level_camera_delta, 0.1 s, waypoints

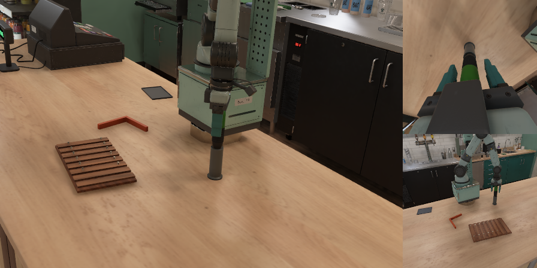R 82 569 1310, 0 100 0, 18 0 98, 66. Camera 736, 2 41 91, 100 -6 0

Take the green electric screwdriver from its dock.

R500499500500500500463
